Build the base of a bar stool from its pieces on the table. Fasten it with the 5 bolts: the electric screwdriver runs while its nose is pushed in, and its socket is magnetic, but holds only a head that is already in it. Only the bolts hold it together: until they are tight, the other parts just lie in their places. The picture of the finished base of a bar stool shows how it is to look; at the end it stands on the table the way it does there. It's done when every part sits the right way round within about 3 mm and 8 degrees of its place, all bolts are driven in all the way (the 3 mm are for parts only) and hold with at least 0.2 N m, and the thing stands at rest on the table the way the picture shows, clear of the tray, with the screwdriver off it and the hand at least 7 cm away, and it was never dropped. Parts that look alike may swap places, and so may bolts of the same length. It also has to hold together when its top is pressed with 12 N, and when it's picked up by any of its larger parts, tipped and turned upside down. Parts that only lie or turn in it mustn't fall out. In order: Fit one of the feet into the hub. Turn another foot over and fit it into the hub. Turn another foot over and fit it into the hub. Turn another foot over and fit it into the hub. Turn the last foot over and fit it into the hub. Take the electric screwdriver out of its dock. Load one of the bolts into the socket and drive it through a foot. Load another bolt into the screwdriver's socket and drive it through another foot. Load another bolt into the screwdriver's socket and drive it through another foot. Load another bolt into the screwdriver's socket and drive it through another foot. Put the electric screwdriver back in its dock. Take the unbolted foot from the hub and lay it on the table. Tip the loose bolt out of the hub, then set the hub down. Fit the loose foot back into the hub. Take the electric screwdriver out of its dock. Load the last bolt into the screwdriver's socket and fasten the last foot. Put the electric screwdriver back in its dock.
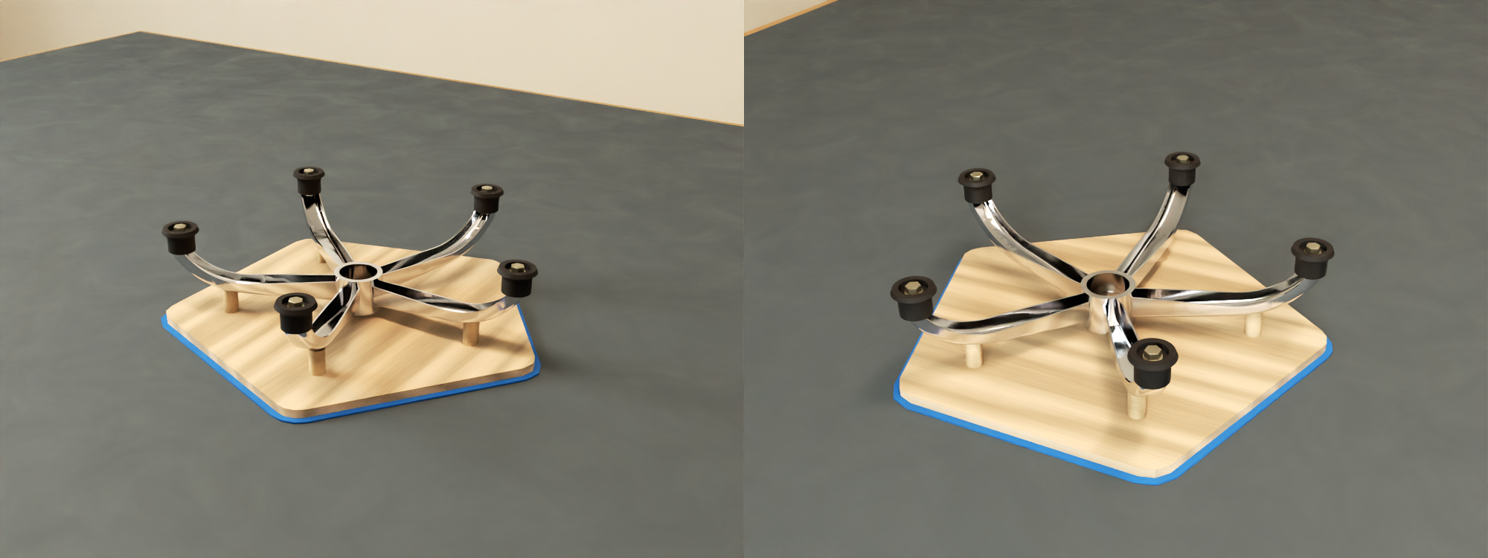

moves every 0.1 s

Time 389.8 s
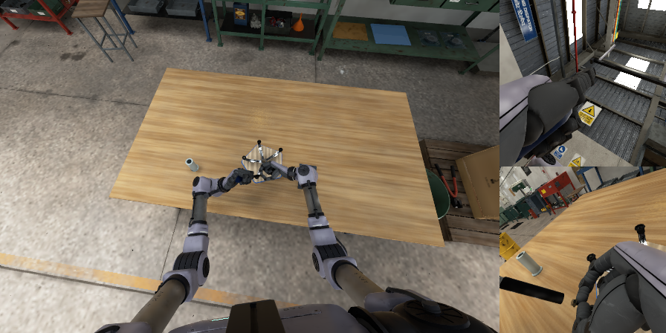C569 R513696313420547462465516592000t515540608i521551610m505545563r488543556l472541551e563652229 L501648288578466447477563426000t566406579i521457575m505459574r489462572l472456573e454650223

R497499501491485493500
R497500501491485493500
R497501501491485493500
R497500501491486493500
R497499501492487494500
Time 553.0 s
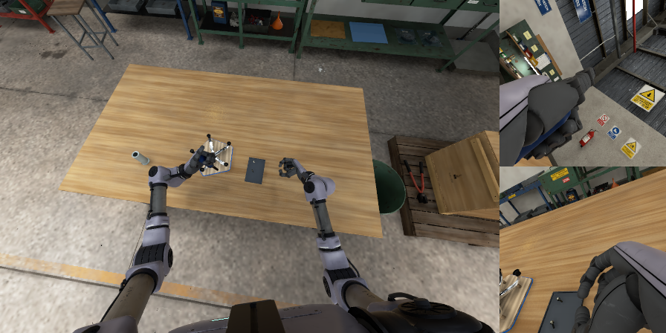C569 R539687320419558508523519595001t515534608i522558610m505543574r489540566l473538559e574648211 L472646310592479468476535409000t566406579i521459573m505461573r489464571l472456573e430641228

R513513506494509483500 L534492481508504493500
R513513505494509483500 L534493479508504492500
R513513506494509484500 L535494477508504492500
R514513506494509484500 L534495478508504493500
R514513507494509484500 L535497479508504493500
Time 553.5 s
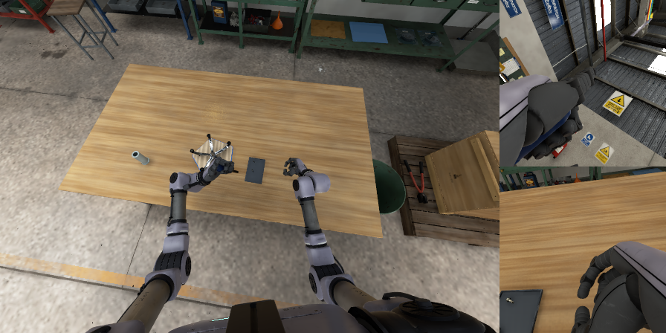C569 R548694323440579512544520588001t515534608i522558610m505543574r489540566l473538559e563649213 L490642298586472458477550417000t566406579i521459573m505461573r489464571l472456573e444645222

R513512507494509484500 L536498480509505492500
R513513506493509483500 L536500480508505492500
R513514507493509483500 L531501483507504494500
R512514508494509483500 L525503486506503495500
R512514508494509484500 L516502491505502497500
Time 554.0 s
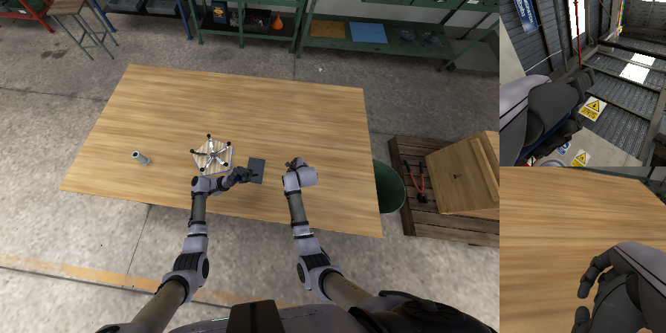C569 R556701327467594510562514577001t515534608i522558610m505543574r489540566l473538559e554648220 L506643288579466449479563425000t566406579i521459573m505461573r489464571l472456573e458645221

R513515508493509484500 L509501495503501498500
R513515508493509484500 L503500499
R513514507494509484500
R511512506495508485500
R509510505496507488500
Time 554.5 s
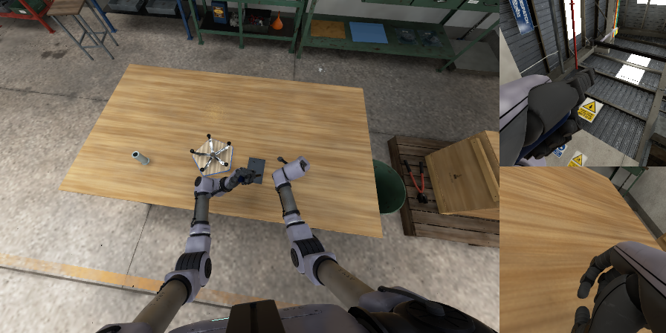C569 R563708330493600503575504566001t515534608i522558610m505543574r489540566l473538559e550646231 L507643287579466448479564426000t566406579i521459573m505461573r489464571l472456573e460645222

R506507504497505492500 L500499500502500500500
R504504502498502495500
hold
R501500500
L500500500
hold
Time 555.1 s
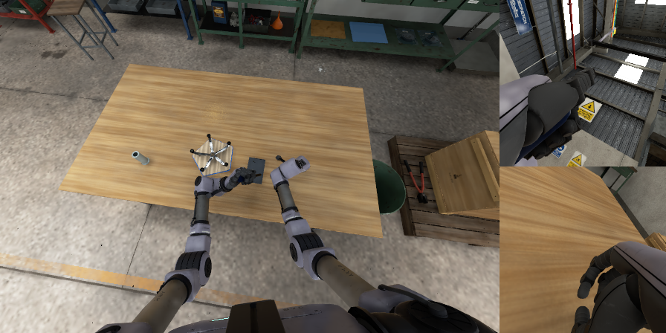C569 R566710331501600500578499563001t515534608i522558610m505543574r489540566l473538559e549645235 L507643287579467448479565427000t566406579i521459573m505461573r489464571l472456573e460645222

hold
B500502499
B501507496
B503515491
R498501500 B506523486
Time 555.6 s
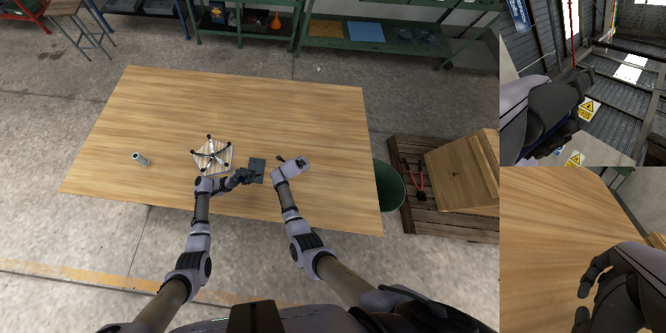C569 R564713328501600500578499563001t515534608i522558610m505543574r489540566l473538559e546648233 L505646285578466448479565427000t566406579i521459573m505461573r489464571l472456573e457649220

B508532482
B509539478
B510546473
B512552469
B514558466
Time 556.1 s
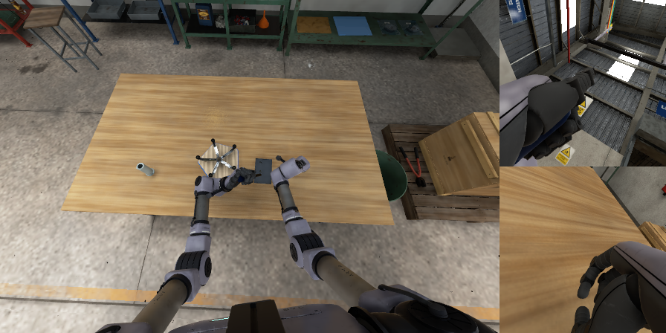C568 R563715334501600500578499563001t515534608i522558610m505543574r489540566l473538559e548650239 L504648291578466448479565427000t566406579i521459573m505461573r489464571l472456573e459650226

L499499501500500501500 B516563464
B516565462
B517569459
B518571458
B518572458
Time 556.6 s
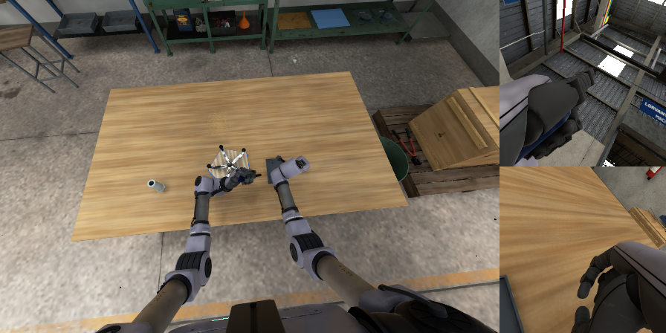C568 R560715333501600500578500562001t515534608i522558610m505543574r489540566l473538559e546650239 L501648291578466447478564427000t566406579i521459573m505461573r489464571l472456573e457650225

B517570459
B516567461
B517566461
B516564463
B514559466
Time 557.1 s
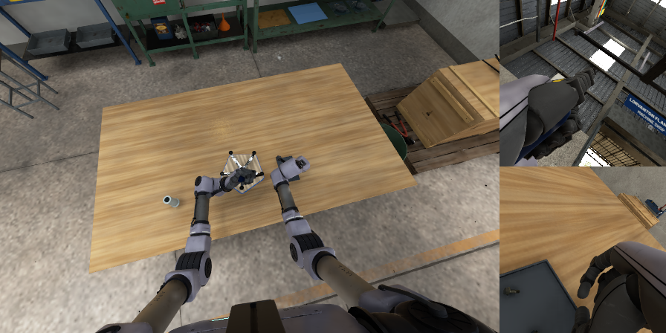C569 R561712332501600500579500562001t515534608i522558610m505543574r489540566l473538559e546646237 L501645290578467447477564427000t566406579i521459573m505461573r489464571l472456573e456647224

B512552470
B511547472
B509539477
B508532481
B506524486
